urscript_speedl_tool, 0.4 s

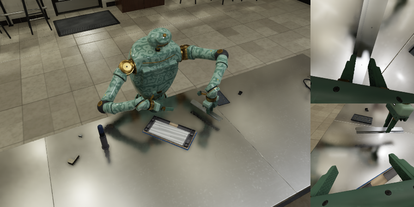R 49 1061 1102, 79 49 37, 56 -32 -76, 110. L 349 1123 1115, 8 99 8, 74 -11 66, 26. Base. Camera 1192, -2 68 73, 100 2 0

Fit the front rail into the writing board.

speedl(in_tool([0.112, 0.091, -0.006, -0.05, 0.45, -0.84]), a=5) # right
rq_move(0) # right
speedl(in_tool([0.061, -0.042, -0.105, 0.82, 0.13, -0.11]), a=5) # left
rq_move(226) # left
set_base([0.000, 0.000, 0.000])
